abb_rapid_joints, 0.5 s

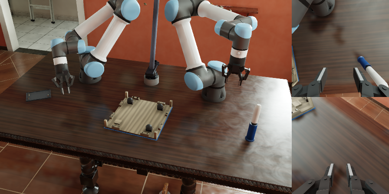R joints -54 -35 156 123 57 84, 390 -426 109, 46 29 -84, 65 -75 10, 26. L joints -46 -35 124 89 90 -51, 329 504 276, 0 0 -100, 9 100 0, 56. Camera 1724 401 1075, -80 -20 -56, -25 97 1
T_ROB_R: MoveAbsJ [-54.3,-35.3,156.4,123.0,56.9,83.5], vmax, fine, tool0;
T_ROB_R: g_MoveTo 26.3;
T_ROB_L: MoveAbsJ [-46.1,-34.9,124.2,89.3,89.7,-51.2], vmax, fine, tool0;
T_ROB_L: g_MoveTo 55.7;

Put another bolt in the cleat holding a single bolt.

T_ROB_R: MoveAbsJ [-82.7,-27.6,152.5,107.6,49.6,55.5], vmax, fine, tool0;
T_ROB_L: MoveAbsJ [-46.0,-34.8,124.1,89.3,89.8,-51.0], vmax, fine, tool0;
